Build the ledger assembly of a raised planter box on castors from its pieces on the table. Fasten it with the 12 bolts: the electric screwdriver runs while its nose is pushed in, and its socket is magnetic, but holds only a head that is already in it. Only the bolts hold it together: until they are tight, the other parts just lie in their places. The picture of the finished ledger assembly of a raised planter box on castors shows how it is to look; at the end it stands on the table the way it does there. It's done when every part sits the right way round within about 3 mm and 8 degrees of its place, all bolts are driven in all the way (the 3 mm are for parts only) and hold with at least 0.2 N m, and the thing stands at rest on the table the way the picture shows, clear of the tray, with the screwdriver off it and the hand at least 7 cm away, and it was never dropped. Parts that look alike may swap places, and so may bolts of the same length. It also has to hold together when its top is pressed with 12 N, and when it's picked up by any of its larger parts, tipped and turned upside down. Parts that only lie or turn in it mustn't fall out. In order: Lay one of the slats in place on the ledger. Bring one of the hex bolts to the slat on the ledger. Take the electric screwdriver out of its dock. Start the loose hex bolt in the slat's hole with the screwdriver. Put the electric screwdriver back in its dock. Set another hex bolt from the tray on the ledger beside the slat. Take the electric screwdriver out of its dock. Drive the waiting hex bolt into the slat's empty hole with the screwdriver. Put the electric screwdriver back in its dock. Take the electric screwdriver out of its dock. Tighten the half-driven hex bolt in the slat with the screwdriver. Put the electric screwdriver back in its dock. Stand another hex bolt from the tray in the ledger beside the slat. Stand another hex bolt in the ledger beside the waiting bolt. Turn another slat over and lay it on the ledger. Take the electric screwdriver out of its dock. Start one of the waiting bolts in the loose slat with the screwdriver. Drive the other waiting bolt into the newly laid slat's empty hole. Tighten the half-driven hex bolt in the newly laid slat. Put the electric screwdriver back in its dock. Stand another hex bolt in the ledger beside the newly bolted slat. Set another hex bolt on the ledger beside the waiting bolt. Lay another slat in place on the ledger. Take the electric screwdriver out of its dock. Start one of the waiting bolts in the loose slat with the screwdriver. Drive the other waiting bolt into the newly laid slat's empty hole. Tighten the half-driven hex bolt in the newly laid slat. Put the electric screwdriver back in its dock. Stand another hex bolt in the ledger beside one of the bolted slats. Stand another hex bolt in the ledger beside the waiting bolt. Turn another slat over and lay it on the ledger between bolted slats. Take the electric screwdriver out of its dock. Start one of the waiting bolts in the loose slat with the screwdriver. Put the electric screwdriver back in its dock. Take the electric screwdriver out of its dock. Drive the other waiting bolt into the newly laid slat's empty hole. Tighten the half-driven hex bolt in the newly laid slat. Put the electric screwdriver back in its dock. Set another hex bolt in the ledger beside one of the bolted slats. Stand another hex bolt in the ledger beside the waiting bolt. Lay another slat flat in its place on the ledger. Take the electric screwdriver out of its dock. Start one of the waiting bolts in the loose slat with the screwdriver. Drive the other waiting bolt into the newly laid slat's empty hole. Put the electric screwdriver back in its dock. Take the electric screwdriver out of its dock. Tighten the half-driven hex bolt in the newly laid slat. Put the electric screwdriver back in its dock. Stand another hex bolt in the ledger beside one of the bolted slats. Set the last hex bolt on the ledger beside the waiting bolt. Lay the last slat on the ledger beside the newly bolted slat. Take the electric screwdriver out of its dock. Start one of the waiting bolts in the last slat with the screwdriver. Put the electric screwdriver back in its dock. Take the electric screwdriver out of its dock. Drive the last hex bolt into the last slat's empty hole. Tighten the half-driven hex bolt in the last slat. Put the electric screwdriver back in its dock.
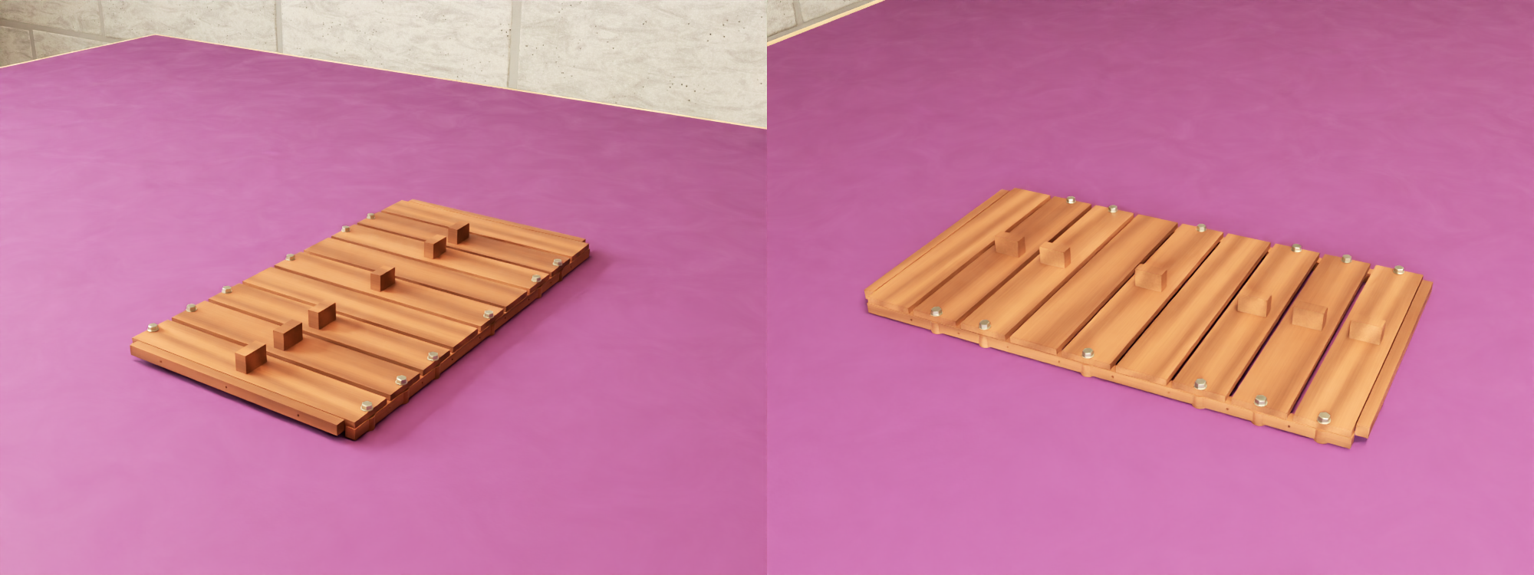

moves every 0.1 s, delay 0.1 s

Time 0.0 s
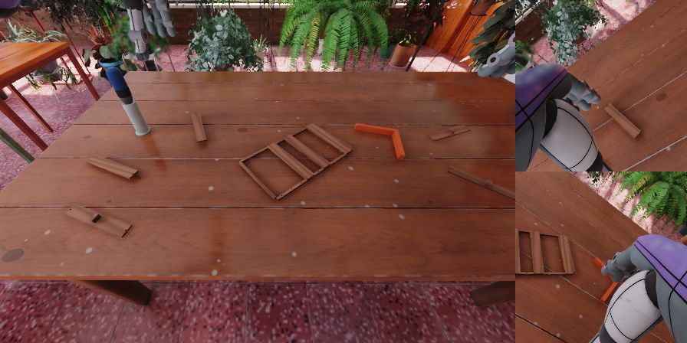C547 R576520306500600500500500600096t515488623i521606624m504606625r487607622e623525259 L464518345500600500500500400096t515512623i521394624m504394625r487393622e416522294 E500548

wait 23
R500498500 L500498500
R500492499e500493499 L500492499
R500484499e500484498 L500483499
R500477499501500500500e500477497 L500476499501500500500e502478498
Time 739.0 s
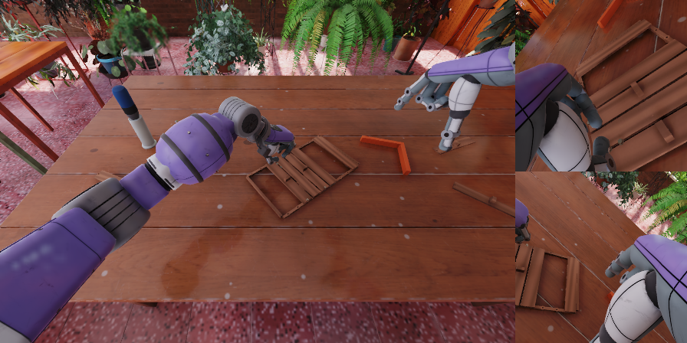C550 R577552331500600500478500598072t515488623i515606623m507544575r490540566e624538255 L519605358505600504419506441004t517467606i518439608m506457574r490460566e444567291 E499550

R502502502500499500500t500504501 L500492500
R504505504500498500500t500505501i500495502 L500482500
R507508507500497500500t500508501i500491501 L499477501
R510511510500496500500t500508501i500491501 L499479500
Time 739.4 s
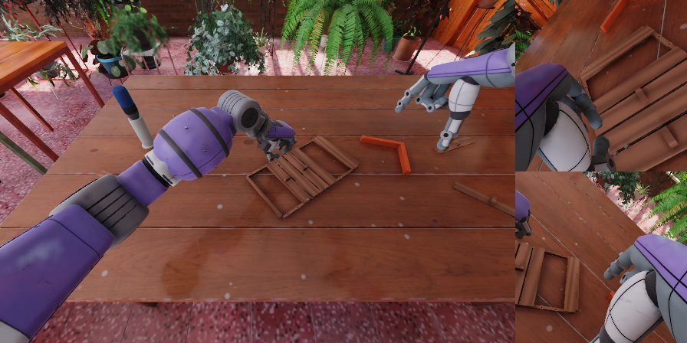C550 R578553331500600500476500597066t515491624i515602625m507544574r490540566e624538255 L519602358505600504419507441004t517467606i518439608m506457574r490460566e444566292 E499550

R512512511500495500500t500511500i500488500 L500485500
R513512512500495500500t500511500i500490500
R513513512500495500500t500511500i500489500
R512513511500495500500t500511500i500489500
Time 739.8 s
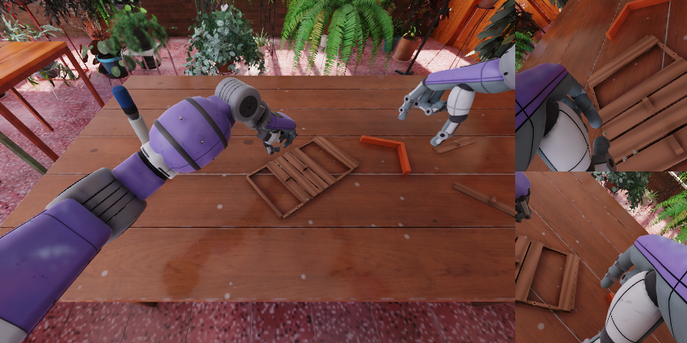C550 R583558337500600500469500595044t515505625i515586626m507544574r490540566e624539254 L519595358505600504420507441004t517467606i518439608m506457574r490460566e443564294 E499550

R511513511501495500500t500511500i500489500
R511512511501495500500t500510500i500488500
R514516513500493500500t500509500i500488500
R518521513500491500500t500509500i500494500
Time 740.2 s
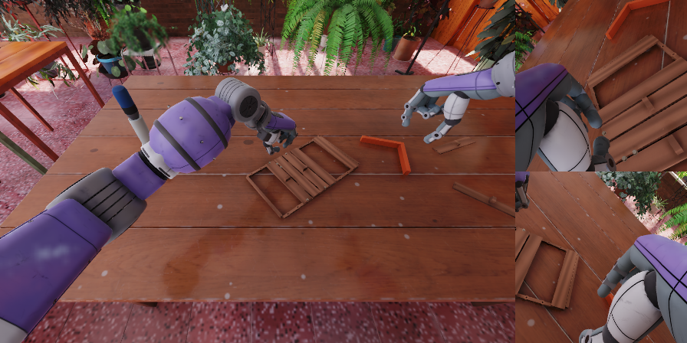C550 R588564342500600500461500592025t515518625i515572626m507544574r490540566e623542255 L519595358505600504420507441004t517467606i518439608m506457574r490460566e444564294 E499550

R521529509500488500500t500510500i500494500
R522535503500485499500t500502499i500494499
R520538492501484499500t500504499i500491498m500500497r500500497
R516539481501484500500t500504499
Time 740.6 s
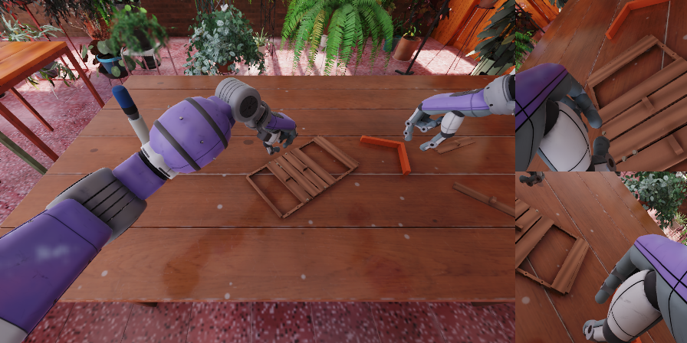C550 R596574345500600500447500585012t515527625i515565626m507544574r490540566e622545256 L519595358505600504419507441004t517467606i518439608m506457574r490460566e444564294 E499550

R512536474500485500500m500500497r500500497
R509533472500486500500i500499500m500500497r500500497
R507525476500489500500t500498501i499506502m499500500r500500499
R505519480500492500500t500499501m499500502r500500504
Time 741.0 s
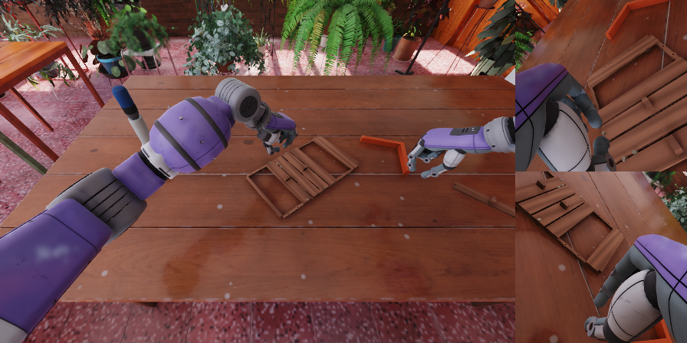C550 R602592334500600501428500569006t515530624i516558624m507544570r490540561e624546247 L519595358505600504419507441004t517467606i518439608m506457574r490460566e444564294 E499550

R502511488499495500500i499505501m500500502
Rm500500502
Rm500500502
hold
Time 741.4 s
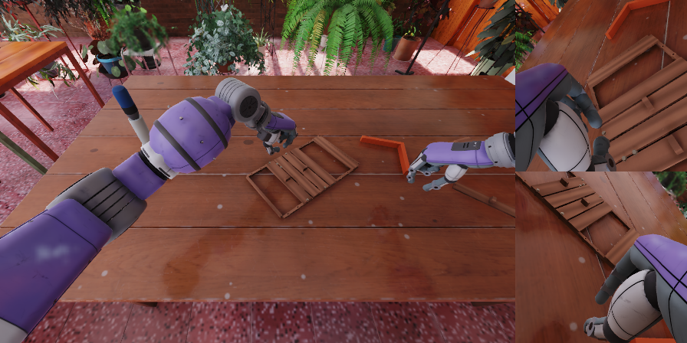C550 R603595330500600500424500565010t515529625i515564626m506544572r490540566e625545243 L519595358505600504419507441004t517467606i518439608m506457574r490460566e444564294 E499550

hold
Rm500500501 B500499500
B500496500
B500492500
B500486499
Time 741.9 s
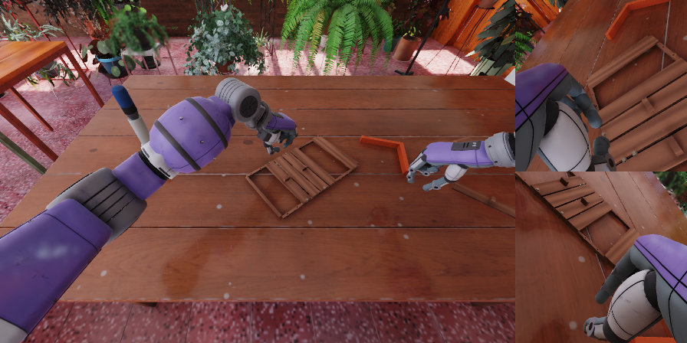C550 R603595329500600500424500565010t515529625i515564626m506544574r490540566e625545243 L519595358505600504419507441004t517467606i518439608m506457574r490460566e443564294 E499550

B501481499
B501477499
B501474499
B500471499
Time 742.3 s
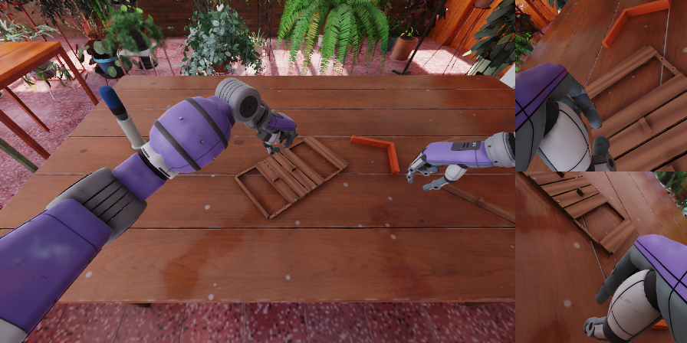C550 R603595330500600500424500565010t515529625i515564626m506544574r490540566e625545243 L519595358505600504419507441004t517467606i518439608m506457574r490460566e444564294 E499550

B500468499
B501466499
B501464499
L500500501 B501462499
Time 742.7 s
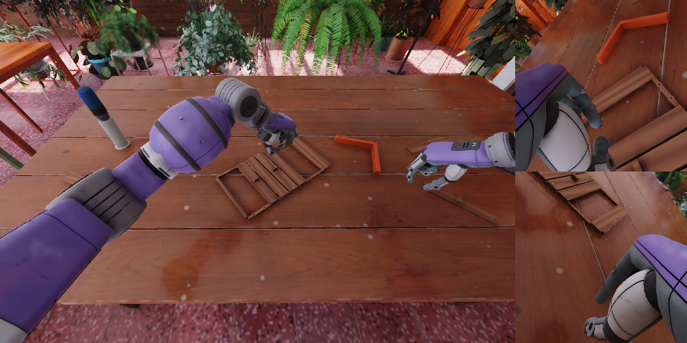C550 R603595330500600500424500565010t515529625i515564626m506544574r490540566e623545243 L519595358505600504419507441004t517467606i518439608m506457574r490460566e442564293 E499550

B501462499
B501462498
B501464498
B501466499
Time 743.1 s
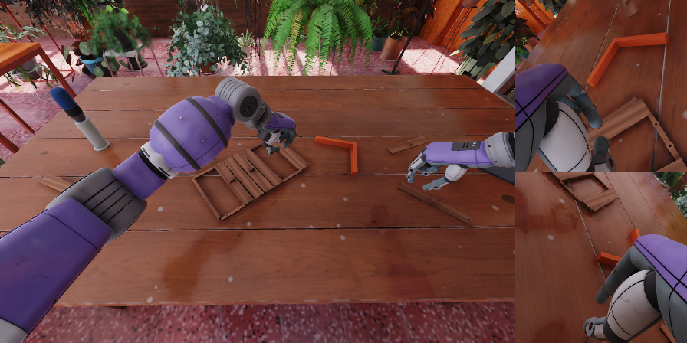C550 R603595330500600500424500565010t515529625i515564626m506544574r490540566e623545243 L519595358505600504419506441004t517467606i518439608m506457574r490460566e441563293 E499550

B500467499
B500470499
B501474499
B501477499
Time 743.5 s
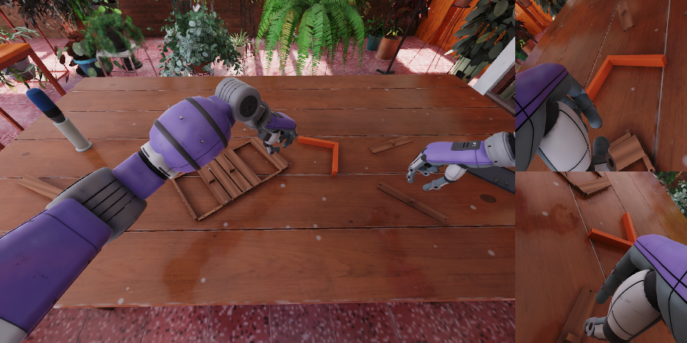C550 R603595330500600500424500565010t515529625i515564626m506544574r490540566e623545243 L519595358505600504419506441004t517467606i518439608m506457574r490460566e442564294 E499550

B500481499
B500486500
B500490500
hold
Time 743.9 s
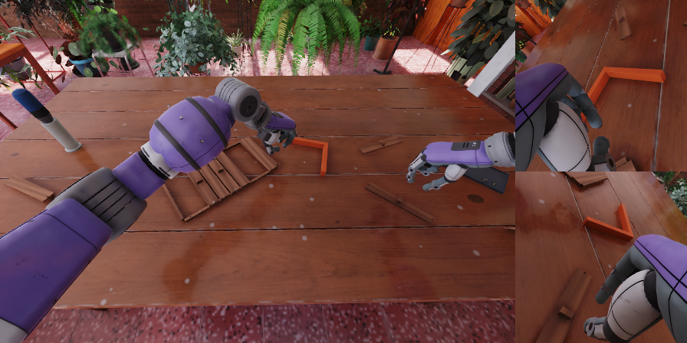C550 R603595330500600500424500565010t515529625i515564626m506544574r490540566e625545243 L519595358505600504420506441004t517467606i518439608m506457574r490460566e443563294 E499550

hold
hold
hold
hold
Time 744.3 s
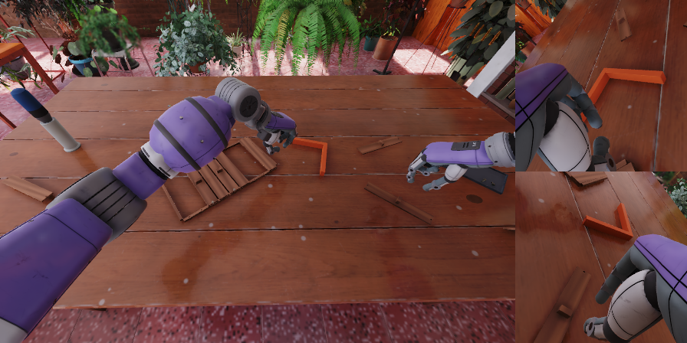C550 R603595330500600500424500565010t515529625i515564626m506544574r490540566e626545243 L519595358505600504419507441004t517467606i518439608m506457574r490460566e444563294 E499550

hold
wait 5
E495500
E476500
E451500
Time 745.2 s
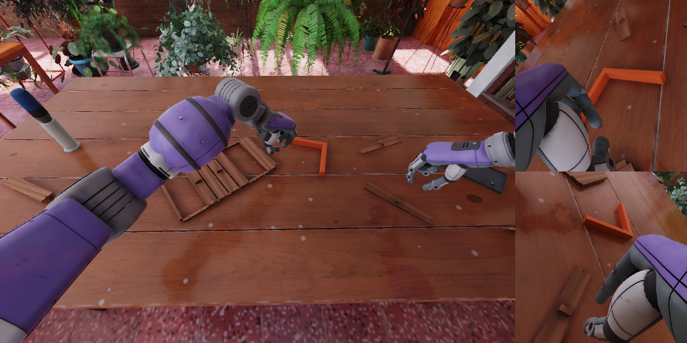C550 R603595330500600500424500565010t515529625i515564626m506544574r490540566e625545244 L519595358505600504420506441004t517467606i518439608m506457574r490460566e443564293 E499550

E436500
E442500
hold
hold
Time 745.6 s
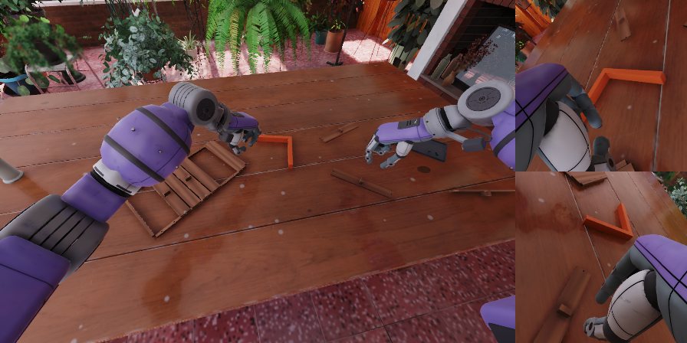C550 R580595349500600500411500547010t515529625i515564626m506544574r490540566e620545270 L491595359504600505434506425004t517467606i518439608m506457574r490460566e432563279 E487550

hold
hold
hold
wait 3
R500497500
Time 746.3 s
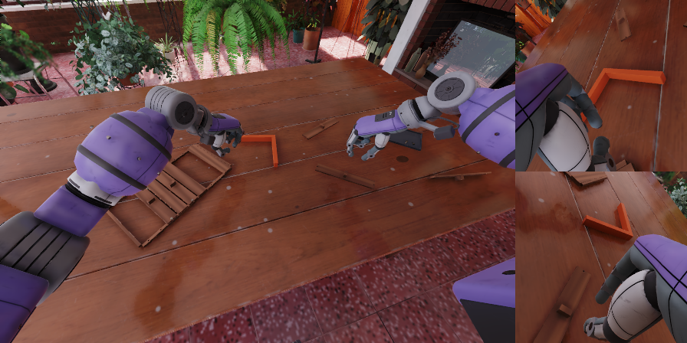C550 R573595354500600500409500541010t515529625i515564626m506544574r490540566e618545277 L484595358504600505439506421004t517467606i518439608m506457574r490460566e430563275 E483550

R499493499
R498500496
R497515493
R497523493500501500500
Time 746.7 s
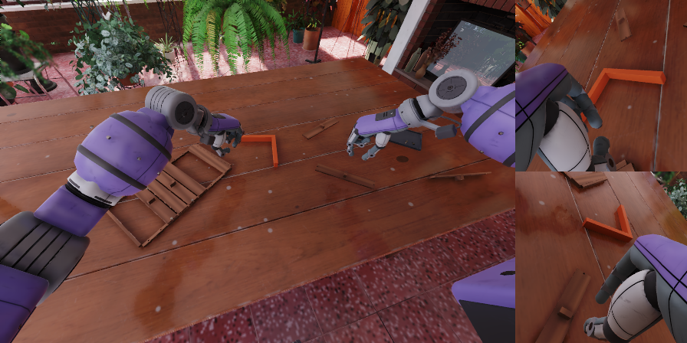C550 R572595352500600500409500541010t515529625i515564626m506544574r490540566e619544276 L484595358504600505439507421004t517467606i518439608m506457574r490460566e430563275 E483550

R497520495
R497514496
hold
hold
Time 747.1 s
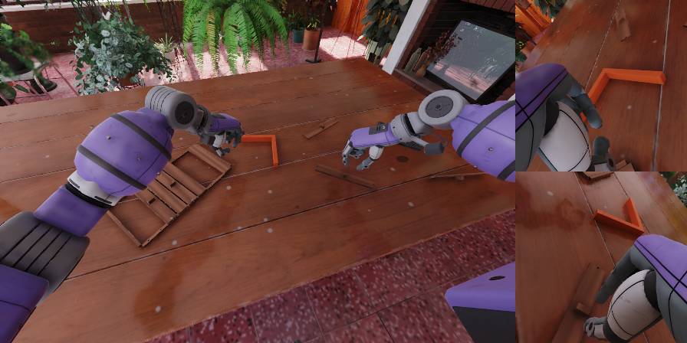C550 R571602350500600500409500542010t515529625i515564626m506544574r490540566e619546275 L484595358504600505439506421004t517467606i518439608m506457574r490460566e430563275 E483550

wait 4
R500501500
R499503500
R498505500
R498504500
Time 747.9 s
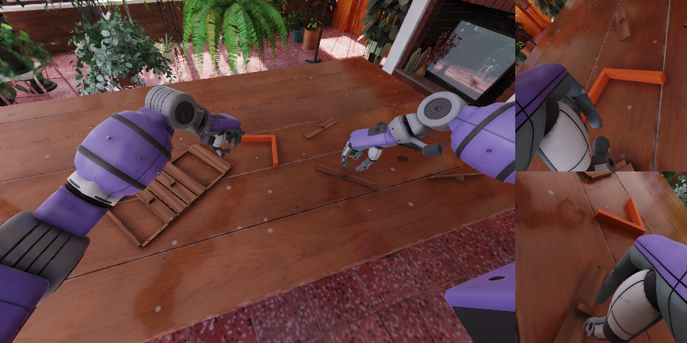C550 R571603350500600500409500542010t515529625i515564626m506544574r490540566e619546275 L484595358504600505439506421004t517467606i518439608m506457574r490460566e430563275 E483550

R498504500
R498504499
R498504499501499499500
R498504500
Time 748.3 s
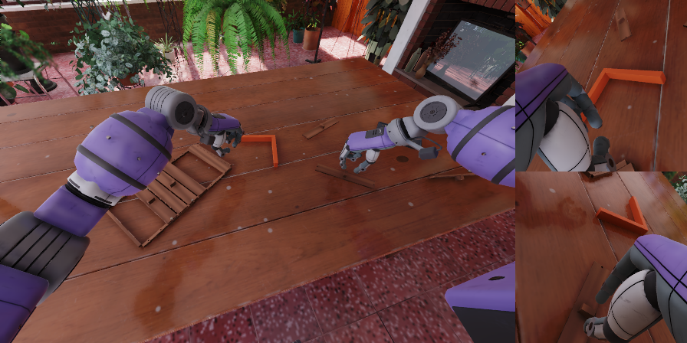C550 R570605350500600500409500542010t515529625i515564626m506544574r490540566e618548275 L484595358504600505439506421004t517467606i518439608m506457574r490460566e430563275 E483550

R498505500500500500500
R498505499
R498505499
R498505499
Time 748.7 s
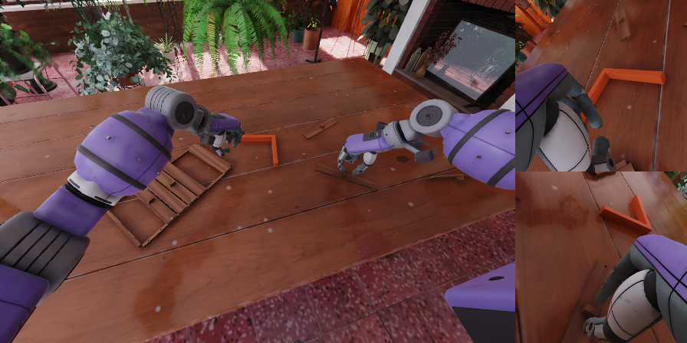C550 R569607350501600500409500541010t515529625i515564626m506544574r490540566e618549275 L484595358504600505439506421004t517467606i518439608m506457574r490460566e430563275 E483550

R499505499
R500506499
R500505500
R500505500
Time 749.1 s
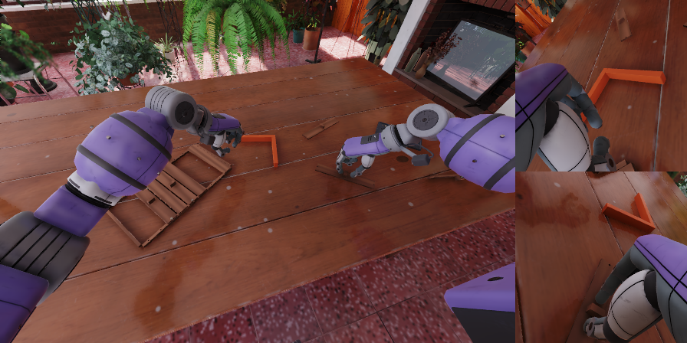C550 R568609350501600500409500541010t515529625i515564626m506544574r490540566e618550275 L484595358504600505439506421004t517467606i518439608m506457574r490460566e430563275 E483550

R500504500
R500500500
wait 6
Rt500503499i501497499
R500500500500499500500t500508498i501492498m500500498r500500499
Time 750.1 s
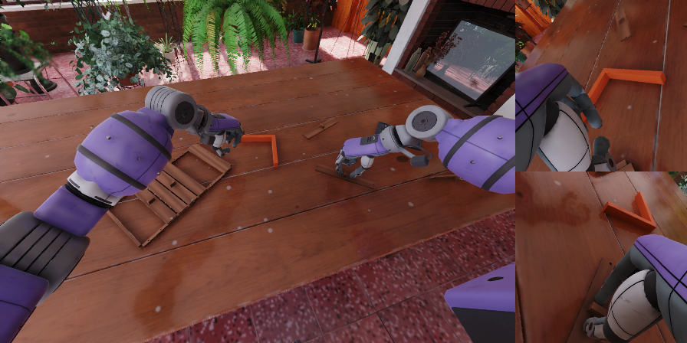C550 R568610350501600501409500541010t515529625i515564626m506544574r490540566e617550275 L484595358504600505439506421004t517467606i518439608m506457574r490460566e430564275 E483550

Rt501511497i502490497m500500497r500500497
R500501500t501509498i501491498m500500497
Rt501506498m500500497r500500497
Ri500495498m500500497r500500497
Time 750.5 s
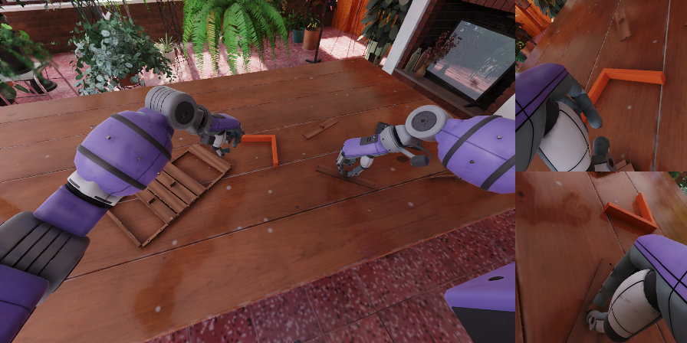C550 R568610350501600501409500541000t516537623i516556624m506544571r490540563e617551275 L484595358504600505439506421004t517467606i518439608m506457574r490460566e430563275 E483550

Rt500506498i501494498m500500497
R501501500m500500497r500500497
Rm500500497r500501497
R500502500m500500497
Rm500500497r500501498
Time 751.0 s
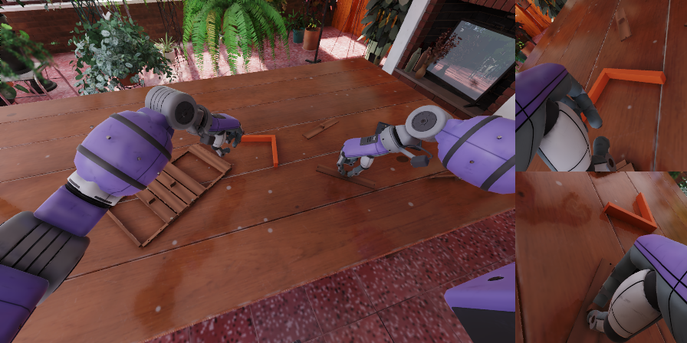C550 R569610350501600501409500541000t516538622i516556624m506544567r490541559e617551275 L484595358504600505439507421004t517467606i518439608m506457574r490460566e430563275 E483550

Rm500500497r500501498
hold
Rm500501498r500501499
hold
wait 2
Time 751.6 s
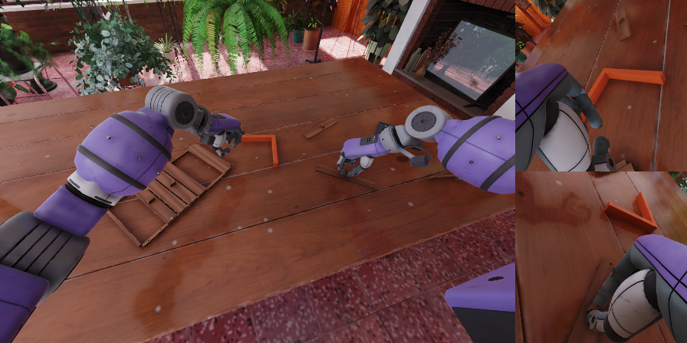C550 R568610350501600501409500541000t516537623i516556624m507545563r490542556e617551275 L484595358504600505439506421004t517467606i518439608m506457574r490460566e430564275 E483550

hold
R500499500
R500497500
R500493500
R500489500
R500486499
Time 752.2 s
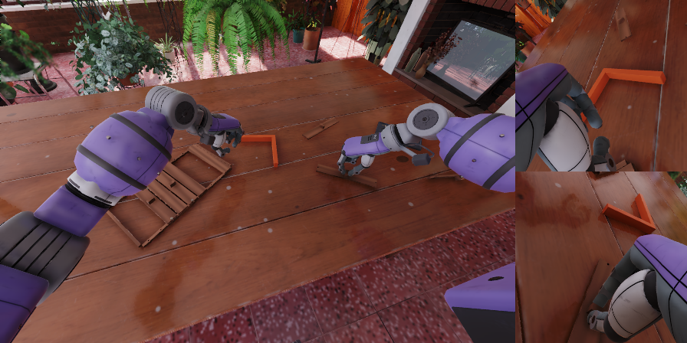C550 R568608350501600500409500541000t515537623i516556624m507545563r490543556e617550275 L484595358504600505439506421004t517467606i518439608m506457574r490460566e430563275 E483550

R501484500
R501486500
hold
Rt501506499
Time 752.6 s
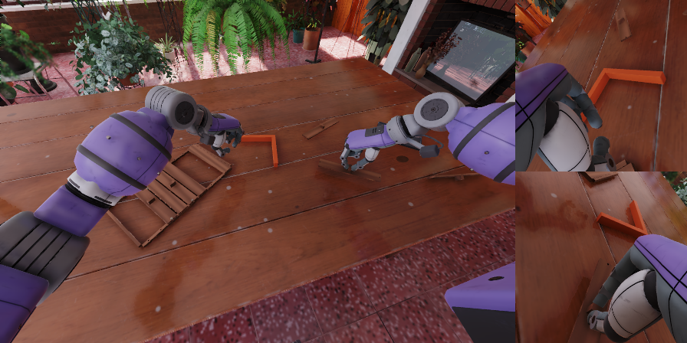C550 R569603350501600501409500541000t515537623i516556624m507545563r490543556e619547275 L484595358504600505439506421004t517467606i518439608m506457574r490460566e430563275 E483550

hold
Ri501493498
Rt501507498
hold
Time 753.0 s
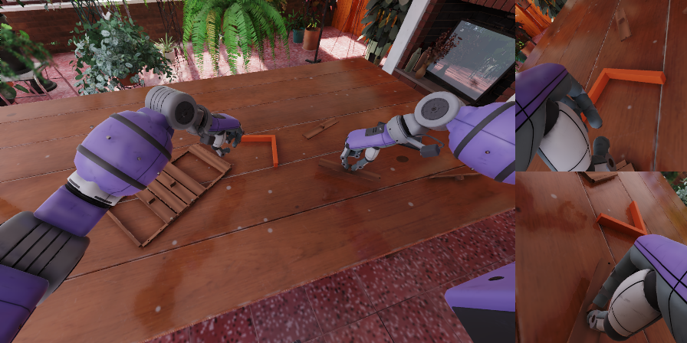C550 R569603349501600501409500541000t515538623i516556624m507545563r490543556e619547275 L484595358504600505439506421004t517467606i518439608m506457574r490460566e430563275 E483550

Rt501508498i501492498
hold
Ri501491497
Rt501509497
